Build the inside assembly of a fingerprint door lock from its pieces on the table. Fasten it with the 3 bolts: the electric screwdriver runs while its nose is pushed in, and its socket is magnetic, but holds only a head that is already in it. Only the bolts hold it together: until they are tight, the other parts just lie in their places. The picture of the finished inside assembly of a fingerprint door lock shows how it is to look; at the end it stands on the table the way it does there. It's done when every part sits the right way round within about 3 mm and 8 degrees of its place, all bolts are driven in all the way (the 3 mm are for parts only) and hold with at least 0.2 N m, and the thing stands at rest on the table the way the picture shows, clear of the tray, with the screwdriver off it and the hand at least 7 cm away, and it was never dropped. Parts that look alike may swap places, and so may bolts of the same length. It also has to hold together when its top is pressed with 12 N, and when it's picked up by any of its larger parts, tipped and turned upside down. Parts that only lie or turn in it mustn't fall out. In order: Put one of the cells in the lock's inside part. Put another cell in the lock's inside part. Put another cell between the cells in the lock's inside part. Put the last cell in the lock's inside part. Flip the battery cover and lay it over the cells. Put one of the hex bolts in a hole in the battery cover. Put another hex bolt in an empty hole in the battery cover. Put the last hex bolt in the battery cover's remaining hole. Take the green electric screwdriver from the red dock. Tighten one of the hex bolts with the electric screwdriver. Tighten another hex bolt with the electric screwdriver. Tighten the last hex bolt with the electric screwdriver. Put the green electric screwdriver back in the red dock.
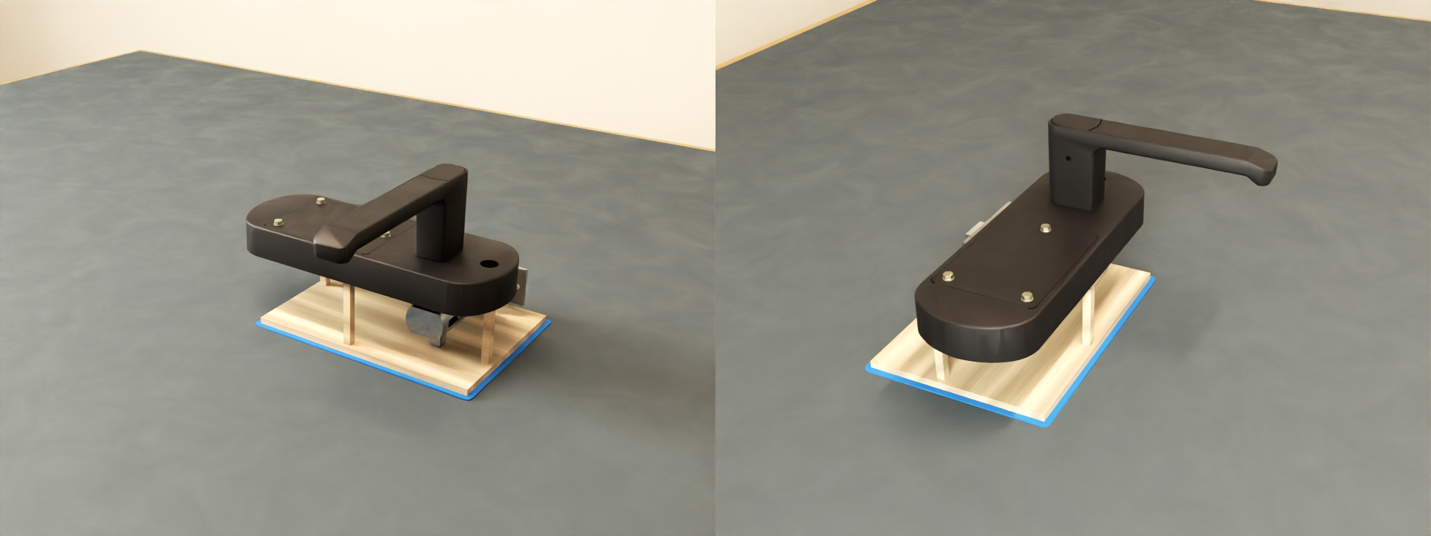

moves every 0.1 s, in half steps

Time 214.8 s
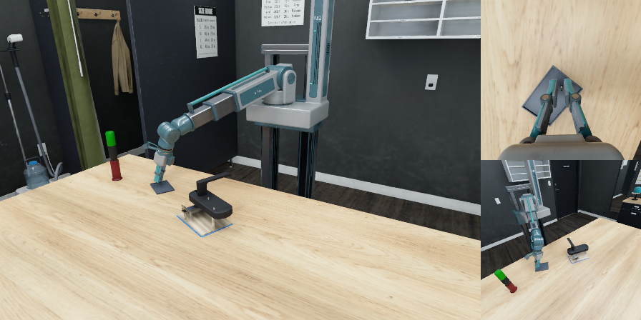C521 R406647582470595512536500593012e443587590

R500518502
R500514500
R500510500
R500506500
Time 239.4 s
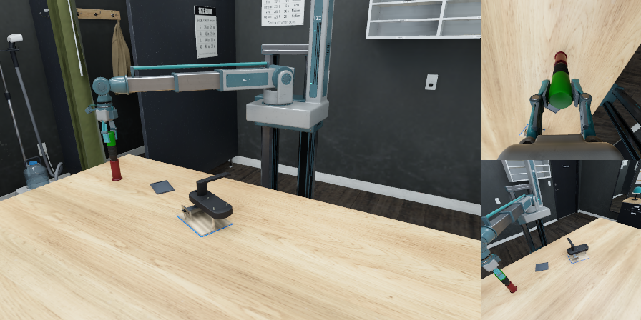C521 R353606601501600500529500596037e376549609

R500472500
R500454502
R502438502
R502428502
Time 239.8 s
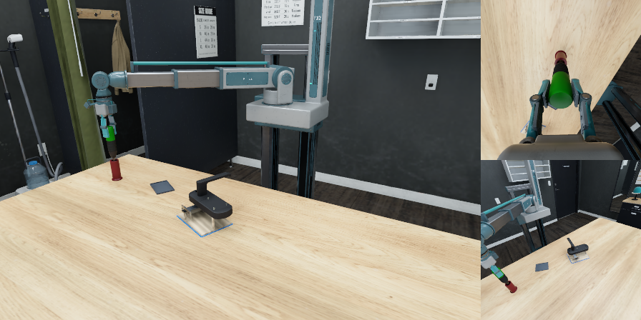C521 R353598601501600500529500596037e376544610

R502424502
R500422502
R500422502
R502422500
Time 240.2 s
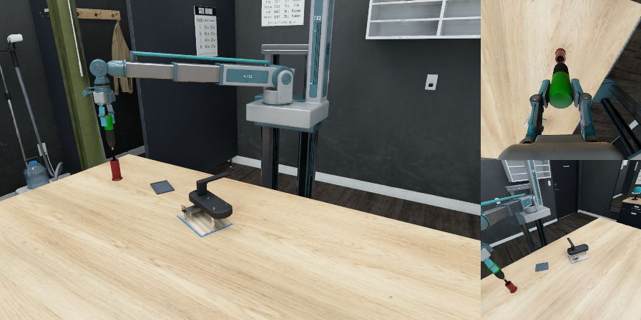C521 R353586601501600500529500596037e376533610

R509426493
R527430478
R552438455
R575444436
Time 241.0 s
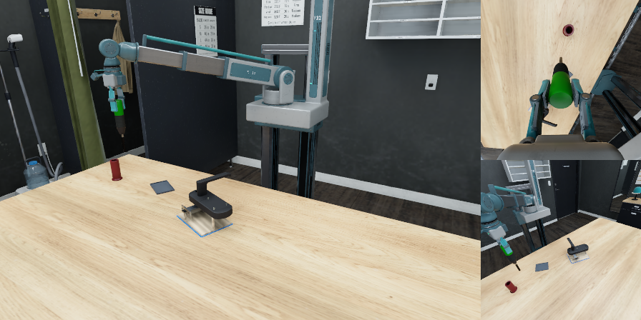C521 R374567584500600500529500596037e394516596

R602460417
R604464417
R602466417
R602468417500500500500
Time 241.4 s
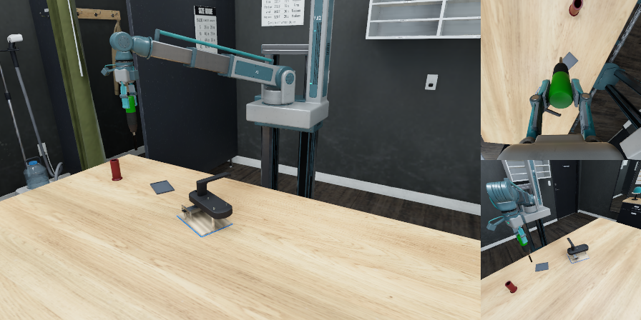C521 R392561570500600500529500596037e410511585

R602468415
R604470413
R607474410
R610476412
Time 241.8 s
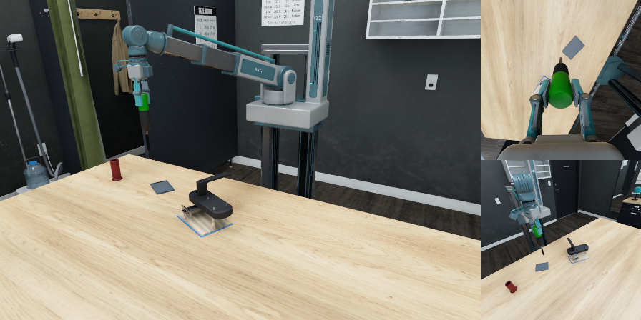C521 R409557555500600500529500596037e425507572

R610480414
R608484416
R608488416
R608492416
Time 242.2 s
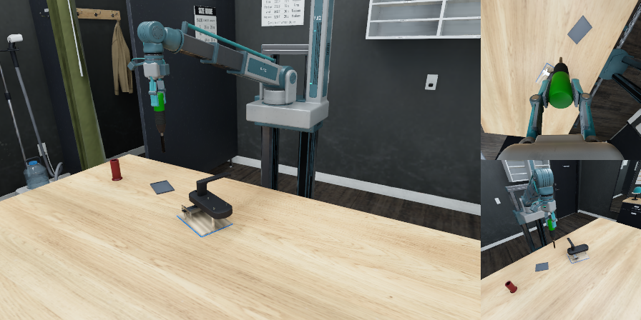C521 R427555541500600500529500596037e441505560

R608494416
R606500417
R606506417
R605516419
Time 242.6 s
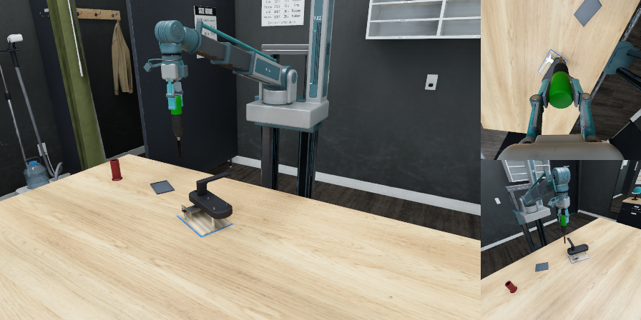C521 R443555528500600500529500596037e457505548

R603526421
R597542424
R590560429
R576572440
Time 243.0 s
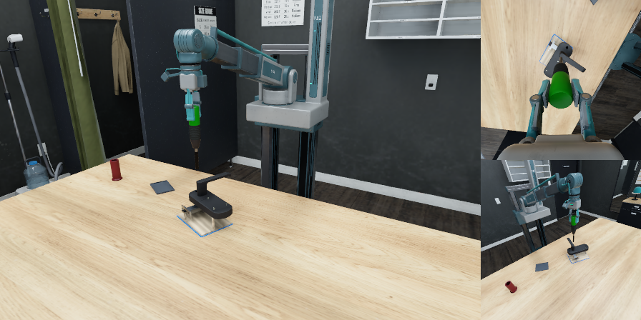C521 R461563514500600500529500596037e471511537

R557578453
R538576470
R524568482
R513554492
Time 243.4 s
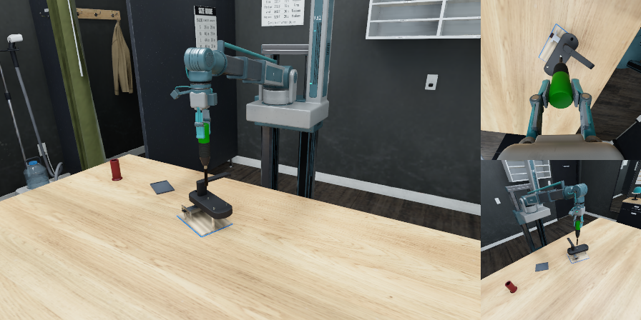C521 R468576509500600500529500596037e478522531

R507538495
R504522497
hold
hold
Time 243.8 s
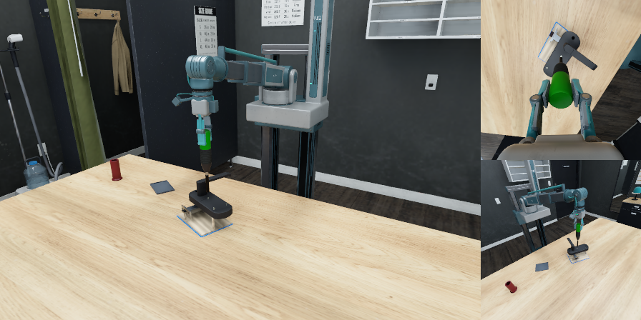C521 R468580508500600500529500596037e479527531

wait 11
R500500500
R500504502
R500510502
R500516502
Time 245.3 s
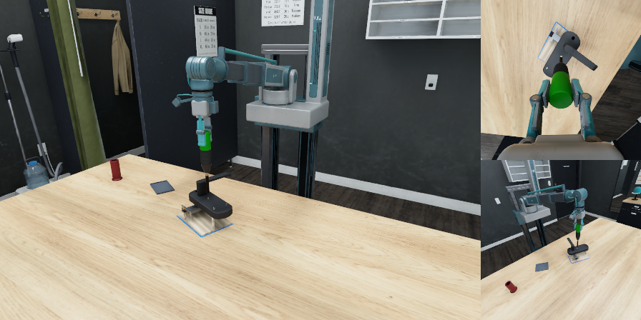C521 R468581508500600500529500596037e479528531

R498522500
R498522500
R500518500
R500512502
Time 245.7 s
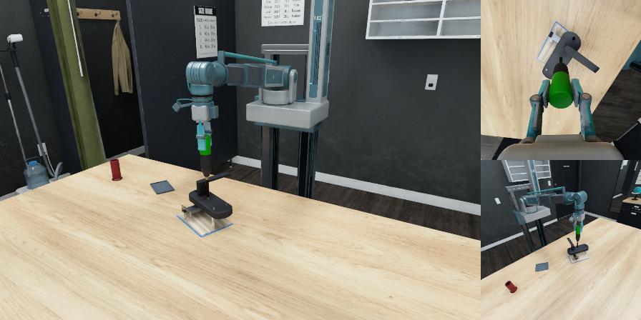C521 R468585508500600500529500596037e479531531

R500508502
R500508500
R500508500
R500510500
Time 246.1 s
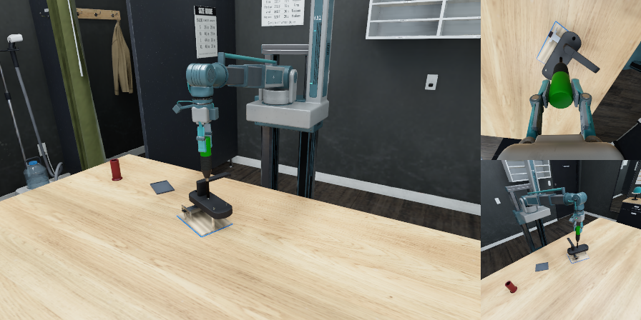C521 R468587509501600500529500596037e479533531

R500510500
R500510500
R500510500
R500510500
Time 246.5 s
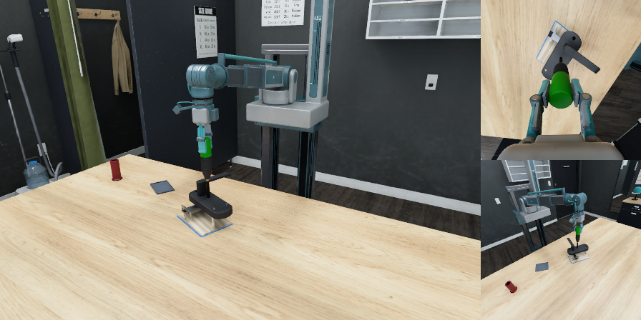C521 R468587509501600500529500596037e479533531

R500510500
hold
hold
hold
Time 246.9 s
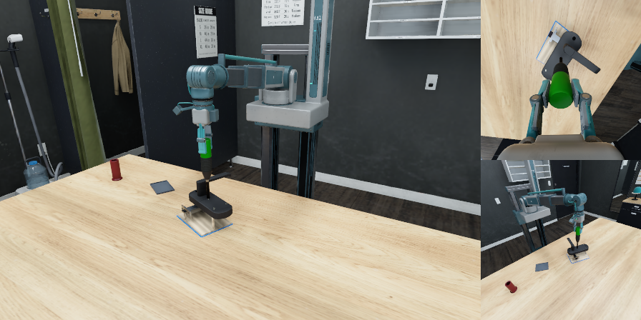C521 R468588509501600500529500596037e479534531

hold
hold
R500508500
hold
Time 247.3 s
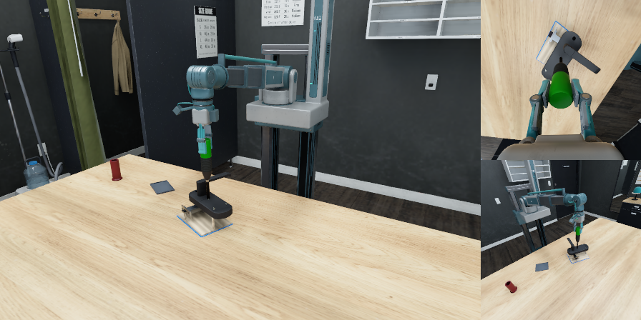C521 R468588509501600500529500596037e479534531

hold
hold
hold
hold
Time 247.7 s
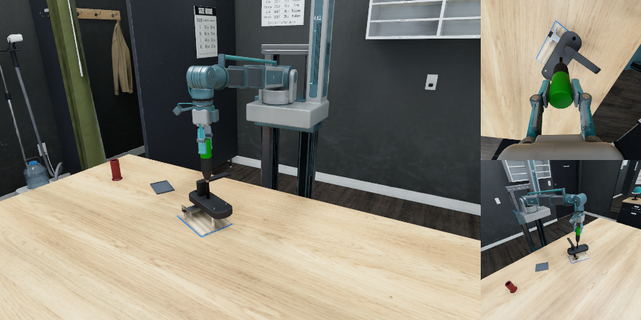C521 R468588509501600500529500596037e479534531

R498508500
hold
hold
hold
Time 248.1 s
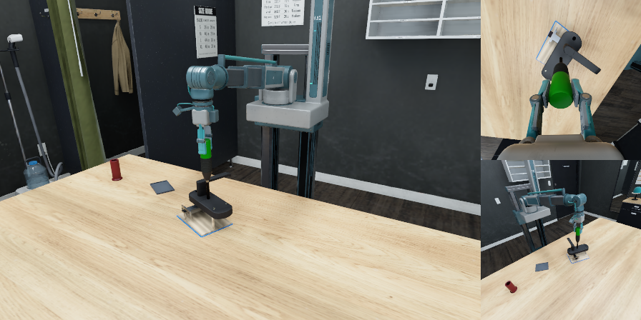C521 R468588509501600500529500596037e479534531

hold
R500508500
hold
hold
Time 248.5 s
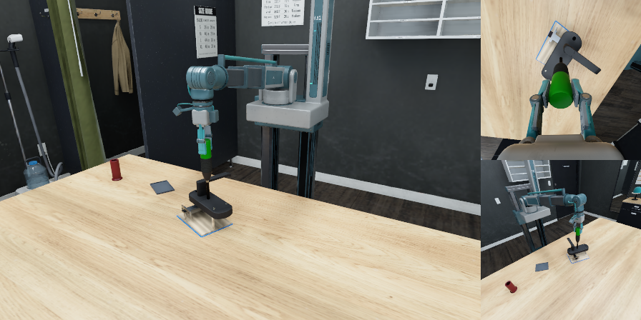C521 R468588509501600500529500596037e479534531

hold
hold
hold
R500508500
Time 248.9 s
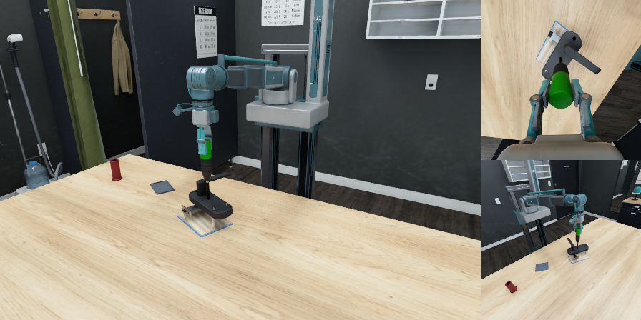C521 R468589509501600500529500596037e479534531

hold
hold
hold
hold
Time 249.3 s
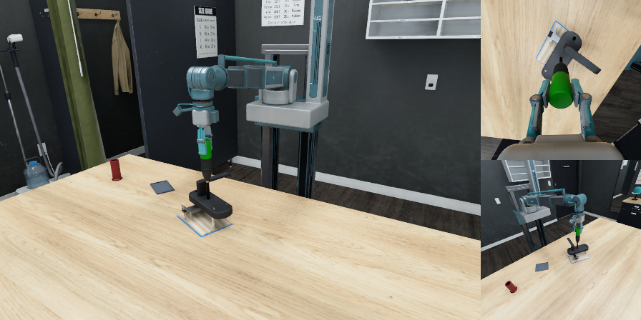C521 R468589509501600500529500596037e479534531

hold
hold
hold
R500506500
R500502500
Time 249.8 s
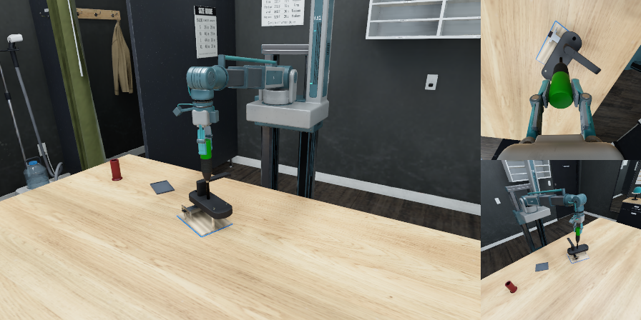C521 R468589509501600500529500596037e479534531

R500496500
R498488500
R500480498
R505474495
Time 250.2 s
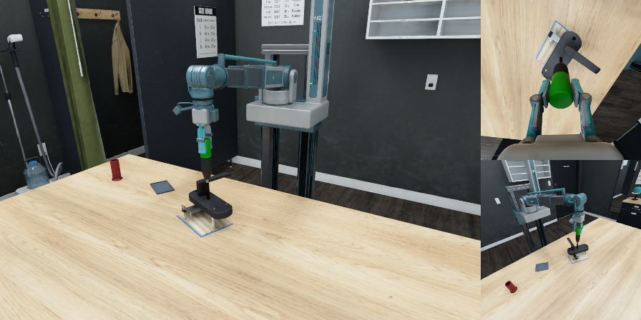C521 R468588508501600500529500596037e479533531

R515468490
R531474481
R544486471
R557492463
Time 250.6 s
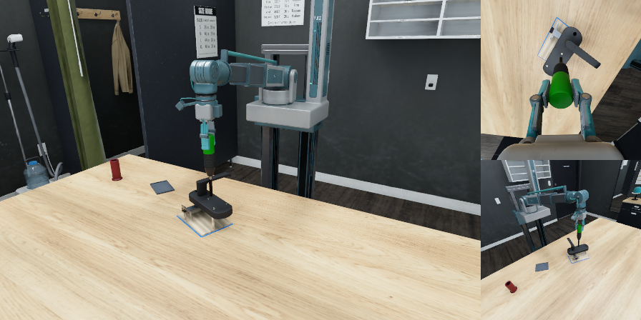C521 R472584506500600500529500596037e482530529

R561496460
R561498460
R549502466
R535504476
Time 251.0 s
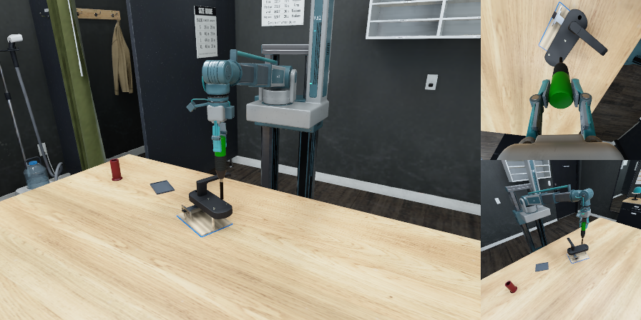C521 R482584499500600500529500596037e491530523

R520504487
hold
hold
hold
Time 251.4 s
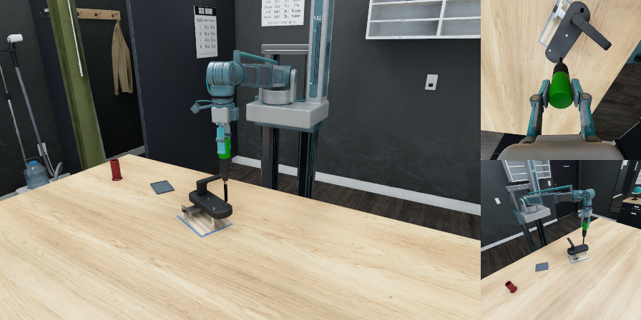C521 R484584497500600500529500596037e493531521

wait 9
R500498500
R500500500
R500504500
R500506502
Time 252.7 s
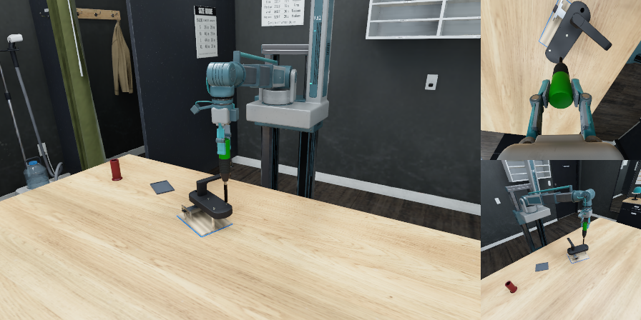C521 R484585497500600500529500596037e493531521

R500508502
R500508502
R500506500
R500506500
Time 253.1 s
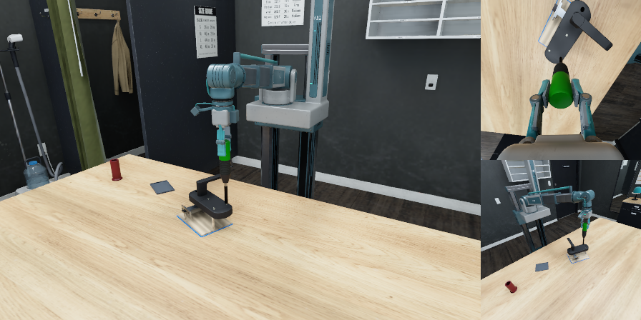C521 R484586498501600500529500596037e493532521

R500508500
R500510500
R500512500
hold
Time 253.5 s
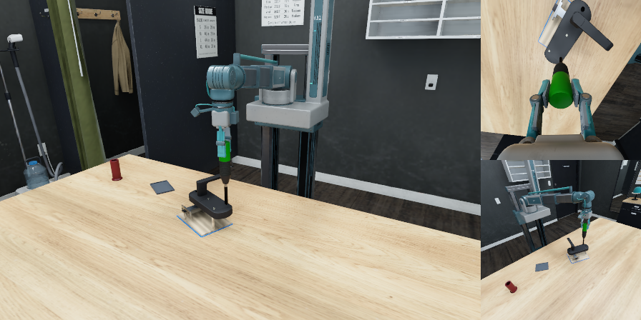C521 R484587498501600500529500596037e493533521

R500510500
hold
hold
hold
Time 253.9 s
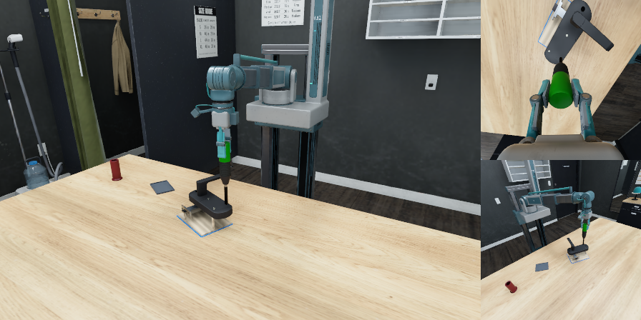C521 R484588498501600500529500596037e493534521

R500508500
hold
hold
hold
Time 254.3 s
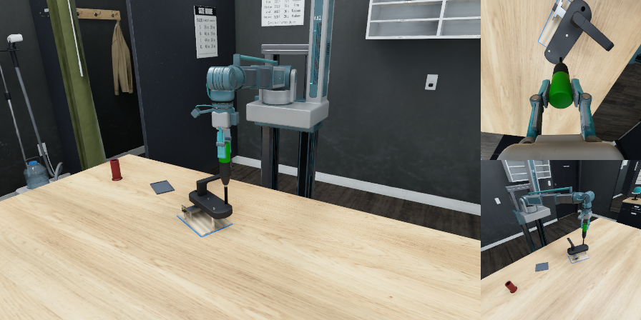C521 R484588498501600500529500596037e493534521

hold
hold
R500508500
hold
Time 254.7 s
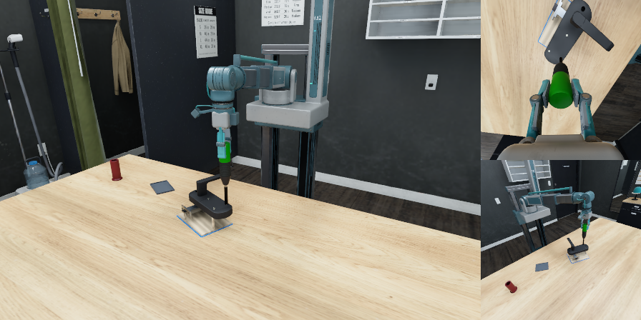C521 R485588498500600500529500596037e493534521

hold
hold
hold
R500508500
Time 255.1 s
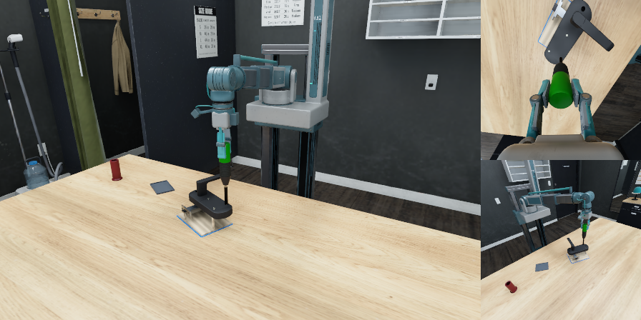C521 R485588498501600500529500596037e493534521

hold
hold
hold
R500508498
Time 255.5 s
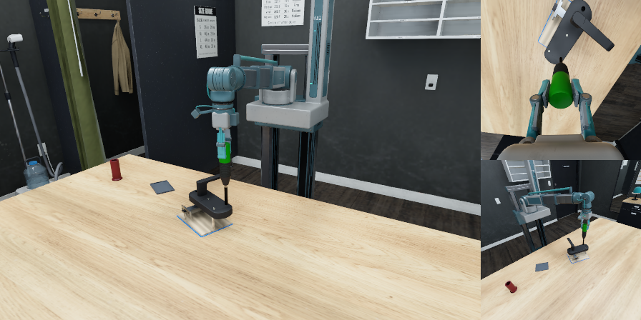C521 R485588498500600500529500596037e493534521

hold
hold
R500508500
hold
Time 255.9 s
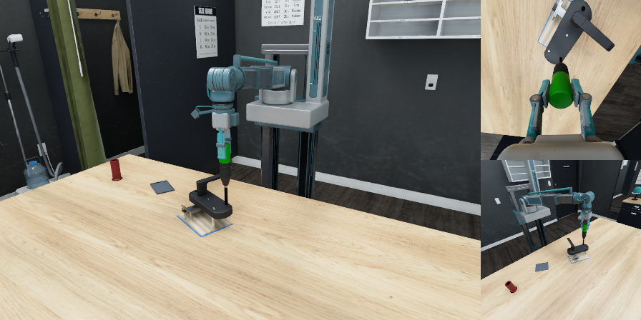C521 R485589498500600500529500596037e493534521

R500508500
hold
hold
hold
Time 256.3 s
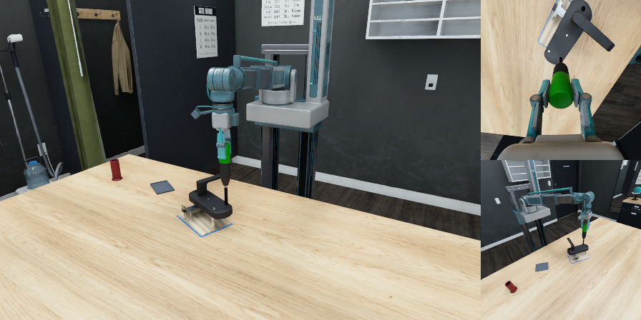C521 R485589498500600500529500596037e493534521

hold
hold
hold
hold
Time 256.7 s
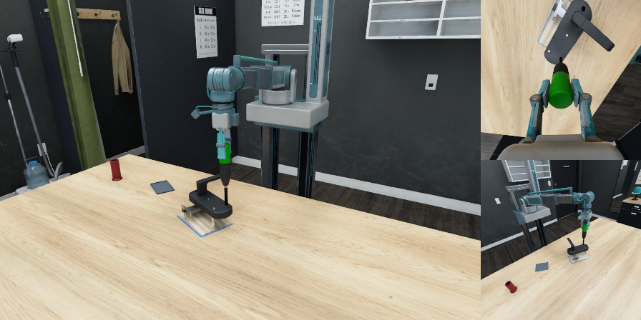C521 R485589498500600500529500596037e493534521

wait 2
R500504500
R500498500
R500490500
R500482498
R495476497
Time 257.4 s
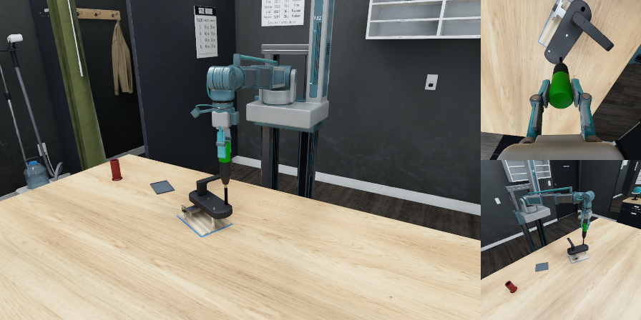C521 R484588497501600500529500596037e493533521

R489468492
R475470482
R461482472
R454494465
